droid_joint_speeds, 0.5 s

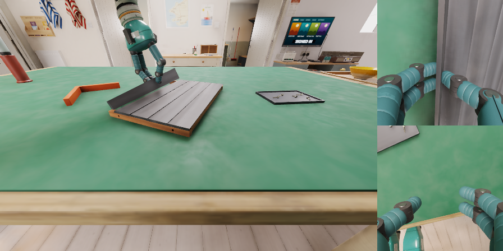R joints 146 114 -108 120 105 -92 138, 396 -401 162, 0 0 -100, -23 -97 0, 49, tips 0 -33 146, 12 32 147, -12 32 147. L joints 108 52 -75 73 -72 79 -71, 593 98 45, -12 -30 -95, -39 -86 33, 0, tips 0 8 144, 12 -9 145, -12 -9 145. Torso joints 357. Base. Camera 181 -1 138, 84 -1 -54, -1 -100 0

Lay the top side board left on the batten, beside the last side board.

[0.00, 0.00, 0.00, 0.00, 0.00, 0.00, 0.00, 0.61, 0.000, 0.000, 0.000, 0.000, 0.000, 0.000, 0.000, 0.000, 0.000, -0.01, -0.02, 0.00, -0.03, 0.01, 0.01, -0.01, 1.00, 0.000, 0.023, 0.010, 0.000, -0.021, 0.010, 0.000, -0.019, 0.006, 0.000, 0.000, 0.000, 0.000]
